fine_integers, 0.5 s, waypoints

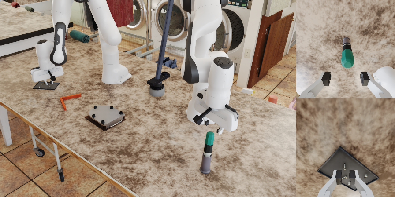R 418 -575 42, 0 0 -100, 97 -23 0, 14. L 408 604 242, 1 0 -100, -26 -97 0, 58. Camera 1309 1005 924, -67 -55 -51, -64 77 2
41766,-57488,4189,-24553,-19529,-31,1438,40793,60433,24243,-31132,4135,-79,5772

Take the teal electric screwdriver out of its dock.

41687,-57651,3473,-24624,-19506,16,1438,40801,60423,24242,-31132,4146,-81,5772
